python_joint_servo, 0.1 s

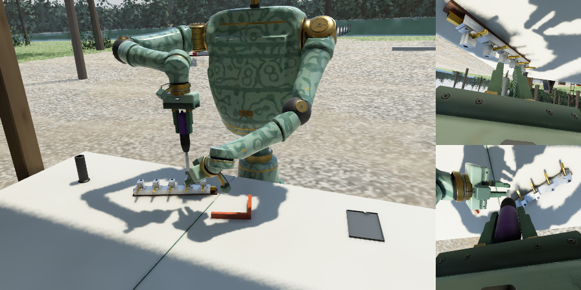R joints 89 36 -96 113 112 -97 104, 407 -119 283, 3 4 -100, 7 -100 -4, 33. L joints 46 0 -61 47 113 -77 111, 415 -102 101, -29 -72 -63, 93 -38 0, 18. Torso joints 432. Base. Camera 1300 437 618, -84 -41 -35, -42 91 -4
right.servo_j([1.546, 0.621, -1.674, 1.967, 1.946, -1.697, 1.809])
right.gripper.move(0.033)
left.servo_j([0.796, 0.001, -1.073, 0.825, 1.972, -1.341, 1.944])
left.gripper.move(0.018)
torso.move(0.432)
base.move(0.000, 0.000, 0.000)

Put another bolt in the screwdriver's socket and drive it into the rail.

right.servo_j([1.547, 0.621, -1.673, 1.967, 1.950, -1.698, 1.809])
right.gripper.move(0.000)
left.servo_j([0.795, 0.001, -1.073, 0.826, 1.971, -1.341, 1.944])
